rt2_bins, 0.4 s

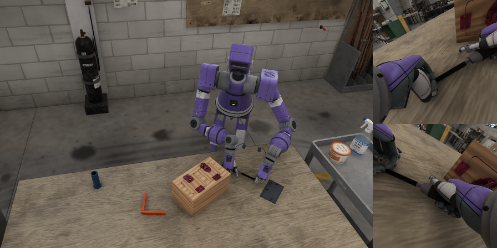R 466 62 -12, 1 8 -100, 100 -2 1, 0, tips 65 96 78, 21 30 72, 6 27 61, -11 24 57. L 483 221 -5, 0 -27 -96, -100 9 -2, 0, tips 17 -40 105, 19 -55 107, 6 -44 71, -10 -41 63. Base. Camera 1686 42 1386, -75 -17 -64, -25 97 3

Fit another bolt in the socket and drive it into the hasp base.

0 127 115 130 128 128 128 255 128 128 128 128 128 128 128 128 128 128 128 128 128 128 128 128 128 128 255 128 130 128 127 126 128 128 128 128 128 128 128 128 128 128
